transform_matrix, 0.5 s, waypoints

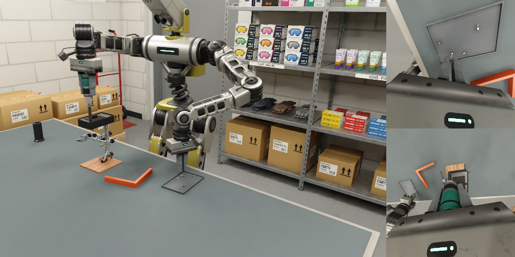R 560 -56 321, 1 -1 -100, 0 -100 1, 34. L 423 260 35, 0 0 -100, 86 -51 0, 7. Base. Camera 1419 835 595, -83 -44 -33, -47 88 2
right matrix: 1.000 0.000 0.006 0.560 0.000 -1.000 -0.006 -0.056 0.006 0.006 -1.000 0.321; gripper: 0.034
left matrix: 0.506 0.863 0.000 0.423 0.863 -0.506 0.003 0.260 0.002 -0.001 -1.000 0.035; gripper: 0.007
base: 0.000 0.000 0.000

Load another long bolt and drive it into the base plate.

right matrix: 1.000 -0.001 0.010 0.560 -0.001 -1.000 -0.007 -0.056 0.010 0.007 -1.000 0.329; gripper: 0.000
left matrix: 0.506 0.863 0.001 0.424 0.863 -0.506 0.003 0.260 0.003 0.000 -1.000 0.036; gripper: 0.009
